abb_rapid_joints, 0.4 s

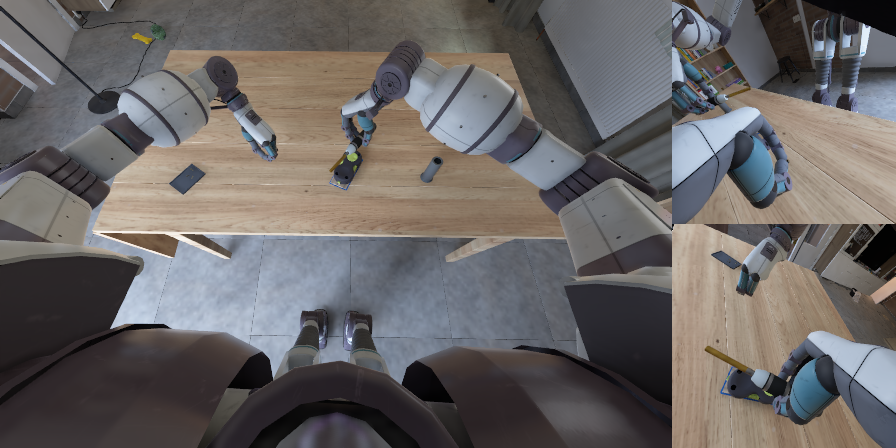R joints 63 37 -64 105 56 -73 8, 628 -44 933, -10 -17 -98, 61 77 -19, 25, tips 21 36 153, 30 81 155, 6 82 154. L joints 59 47 -60 80 102 -89 -88, 597 276 856, -13 4 -99, 43 90 -2, 0, tips 25 -49 132, 28 -65 135, 9 -56 78. Torso joints 550. Base. Camera 108 3 1504, 36 2 -93, 6 -100 0
T_ROB_R: MoveAbsJ [63.1,36.7,-64.1,105.4,56.3,-73.0,7.7], vmax, fine, tool0;
T_ROB_R: g_MoveTo 24.6;
T_ROB_R: Set_thumb [21.3,36.3,152.7];
T_ROB_R: Set_index [30.2,80.7,154.5];
T_ROB_R: Set_middle [5.8,81.8,154.0];
T_ROB_L: MoveAbsJ [59.1,46.6,-59.9,80.3,101.6,-89.0,-87.9], vmax, fine, tool0;
T_ROB_L: g_MoveTo 0.0;
T_ROB_L: Set_thumb [24.6,-49.2,132.3];
T_ROB_L: Set_index [28.1,-65.3,134.7];
T_ROB_L: Set_middle [8.9,-56.1,78.2];
Set_torso [550.4];
Set_base [0.0,0.0,0.0];

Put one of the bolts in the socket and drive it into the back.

T_ROB_R: MoveAbsJ [62.4,37.5,-64.0,105.8,64.8,-66.8,-10.5], vmax, fine, tool0;
T_ROB_R: g_MoveTo 9.5;
T_ROB_R: Set_thumb [23.5,61.3,144.8];
T_ROB_R: Set_index [29.9,63.3,149.2];
T_ROB_R: Set_middle [6.5,72.8,150.3];
T_ROB_L: MoveAbsJ [59.1,46.6,-60.0,80.3,101.6,-88.9,-87.9], vmax, fine, tool0;
T_ROB_L: g_MoveTo 0.4;
T_ROB_L: Set_thumb [25.1,-52.1,130.9];
T_ROB_L: Set_index [28.6,-62.5,133.3];
T_ROB_L: Set_middle [8.9,-56.1,78.1];
